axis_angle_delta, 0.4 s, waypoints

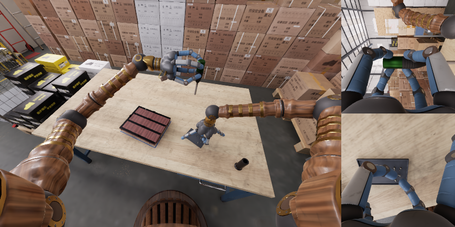R 547 -230 41, 0 0 -100, -100 -8 0, 13, tips 0 -16 163, 146 0 157, 0 16 163, -146 0 158. L 642 -132 525, -18 -98 -1, -69 13 -71, 43, tips 0 33 177, 32 1 177, -1 -30 177, -30 -1 177. Base. Head 0 50. Camera 115 -1 834, 64 0 -77, 0 -100 0

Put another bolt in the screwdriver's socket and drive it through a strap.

right position: 0.2 -1.2 -3.5; rotation: 0.01 0.04 -1.00 4.8; gripper: 1.3; thumb: 0.0 0.1 0.0; index: 0.0 0.0 0.0; middle: 0.0 0.0 0.0; ring: 0.0 0.0 0.0
left position: 0.0 0.0 0.0; gripper: 2.8; thumb: -0.3 -2.2 -1.2; index: -3.3 -1.9 -2.2; middle: 1.9 3.4 -2.2; ring: 3.1 1.9 -1.9
base: 0.0 0.0 0.0
head: -0.2 0.1
